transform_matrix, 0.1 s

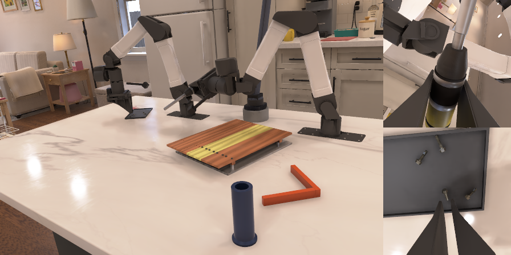R 163 -548 28, 0 0 -100, 79 61 0, 11. L 159 -176 150, -40 -91 -4, 33 -19 93, 31. Camera 1110 585 411, -73 -60 -32, -61 79 -10
right matrix: -0.613 0.790 0.003 0.163 0.790 0.613 0.000 -0.548 -0.002 0.003 -1.000 0.028; gripper: 0.011
left matrix: 0.856 0.326 -0.402 0.159 -0.358 -0.188 -0.915 -0.176 -0.374 0.926 -0.044 0.150; gripper: 0.031

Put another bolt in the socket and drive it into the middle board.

right matrix: -0.613 0.790 0.003 0.162 0.790 0.613 0.000 -0.546 -0.002 0.003 -1.000 0.023
left matrix: 0.855 0.329 -0.401 0.159 -0.357 -0.188 -0.915 -0.176 -0.377 0.925 -0.044 0.149; gripper: 0.026
